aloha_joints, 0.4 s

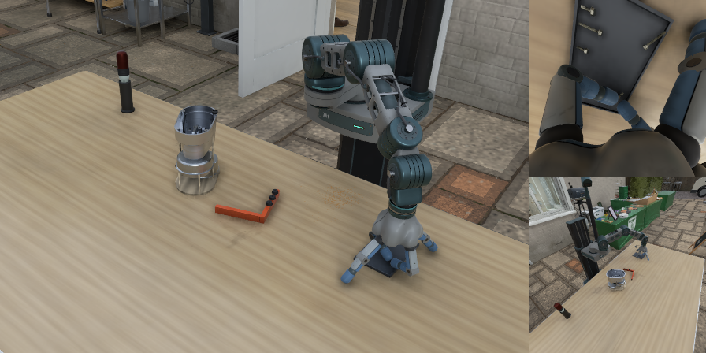R joints 1 -53 64 62 0 54 -13, 536 391 -2, 0 0 -100, 43 90 0, 6, tips 0 -12 127, 124 0 138, 0 12 127, -124 0 138. Torso joints 564. Base. Camera 1530 742 888, -68 -49 -54, -60 80 3
[0.024, -0.931, 1.113, 1.089, 0.004, 0.943, -0.220, 0.04, 0.000, -0.012, 0.127, 0.124, 0.000, 0.138, 0.000, 0.012, 0.127, -0.124, 0.000, 0.138, 0.564, 0.000, 0.000, 0.000]

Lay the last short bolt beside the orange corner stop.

[0.023, -0.926, 1.136, 1.088, 0.003, 0.921, -0.222, 0.04, 0.000, -0.012, 0.127, 0.123, 0.000, 0.138, 0.000, 0.012, 0.127, -0.123, 0.000, 0.138, 0.564, 0.000, 0.000, 0.000]
